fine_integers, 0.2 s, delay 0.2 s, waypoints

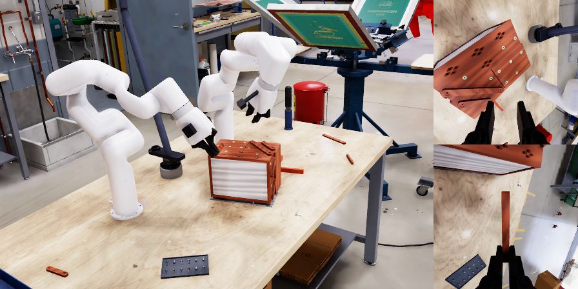R 402 -201 286, 54 17 -82, 78 25 57, 8. L 435 22 348, -50 14 -86, -82 23 52, 30. Camera 1299 -1315 907, -57 73 -39, 80 59 -7
40202,-20080,28580,15944,21819,6776,751,43503,2191,34798,16609,-21884,-6091,3045

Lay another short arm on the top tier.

40340,-15001,31477,14776,22140,7773,35,43363,1727,35441,17799,-19922,-6110,3048
